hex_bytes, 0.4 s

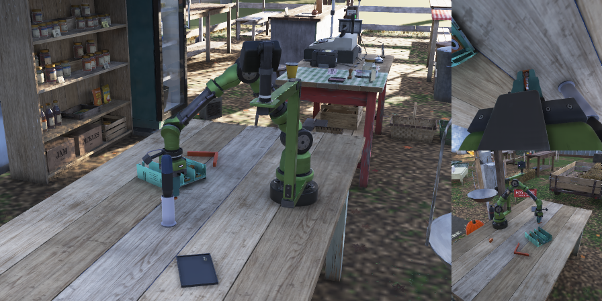R -172 719 1638, 0 100 0, 62 0 -79, 12. Camera 771, 0 33 94, 100 -1 0

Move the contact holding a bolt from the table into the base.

8A652358A7E87FDC75FF7
